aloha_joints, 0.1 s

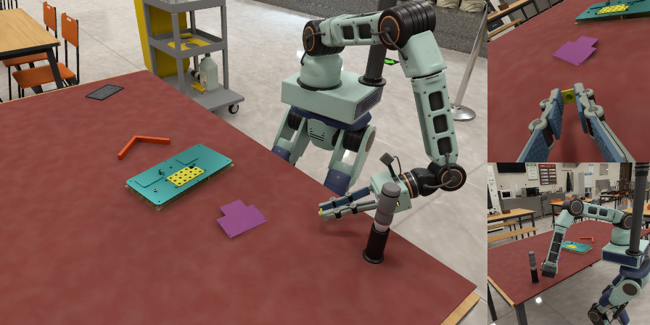R joints -58 66 10 89 -67 86 -16, 422 278 57, 61 -70 -38, -77 -64 -7, 18. Torso joints 331. Base. Camera 1086 568 671, -63 -54 -56, -65 76 -1
[-1.006, 1.154, 0.174, 1.558, -1.165, 1.495, -0.278, 0.13, 0.331, 0.000, 0.000, 0.000]

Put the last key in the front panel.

[-0.955, 1.071, 0.173, 1.651, -1.136, 1.425, -0.163, 0.09, 0.331, 0.000, 0.000, 0.000]
